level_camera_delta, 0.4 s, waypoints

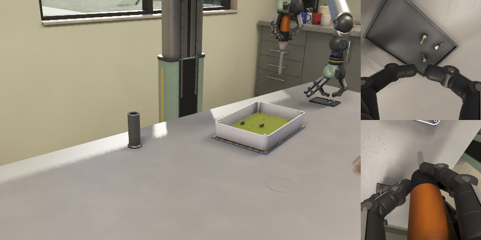R 402 197 1442, -4 100 4, -93 -6 37, 30, tips 0 -20 144, 23 8 147, 0 27 146, -23 6 147. L 665 479 1569, 0 100 0, 99 0 -13, 9, tips 0 14 129, 23 -103 129, 0 -12 131, -23 -101 131. Base. Camera 514, 0 35 94, 100 -1 0

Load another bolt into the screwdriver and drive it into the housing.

R502497501500500500485t500525489i500487494m500479493r500490495 L500500500500500500501t500500500i500501501m500500500r500497497 B500500500
